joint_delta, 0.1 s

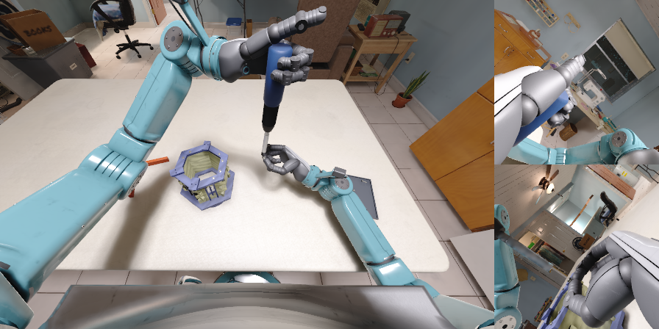R joints 11 20 -16 104 114 -46 9, 437 -38 161, -24 95 19, 97 24 2, 0, tips 18 40 106, 20 53 107, 7 45 63. L joints 68 10 -37 91 125 -74 42, 380 -62 412, -91 -41 3, -41 91 2, 0, tips 67 -94 80, 22 -49 82, 5 -43 79. Torso joints 241. Base. Head 0 55. Camera 168 0 524, 57 0 -82, 0 -100 0

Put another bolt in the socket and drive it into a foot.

Rt500503498i500497498m500500500 L493496497489504484481500t498499500i500500496m500500495
